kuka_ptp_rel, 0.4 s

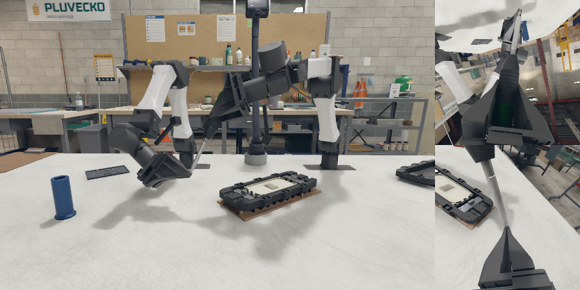R joints -16 13 126 10 33 96, 449 -236 108, 50 73 -47, 85 -30 43, 2. L joints 42 30 67 22 36 -50, 403 -164 245, -15 -95 -28, 86 -26 43, 35. Camera 1019 -143 312, -97 -3 -22, -3 100 0

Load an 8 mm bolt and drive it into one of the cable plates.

R: PTP_REL {A1 0.00, A2 0.00, A3 0.00, A4 0.00, A5 0.29, A6 1.26}
R: GRIP(0.0)
L: PTP_REL {A1 0.00, A2 0.00, A3 -0.01, A4 0.00, A5 0.41, A6 0.00}
L: GRIP(25.4)
